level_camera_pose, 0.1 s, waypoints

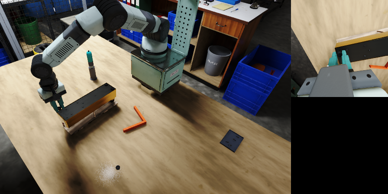R -374 637 592, 0 100 0, 69 0 73, 18. Camera 790, 3 68 73, 100 -4 0
R407659398500600500569500573018

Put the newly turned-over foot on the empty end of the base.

R407660398500600500569500572014
